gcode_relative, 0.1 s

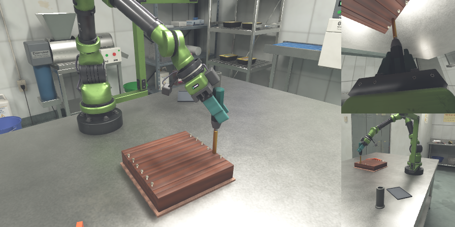R 478 143 171, 46 38 -80, -64 77 -1, 32. Camera 847 -312 432, -72 56 -41, 62 78 -2

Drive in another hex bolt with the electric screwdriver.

G91 G1 X0.3 Y-0.4 Z2.5 A0.0 B0.0 C0.0 S0.3
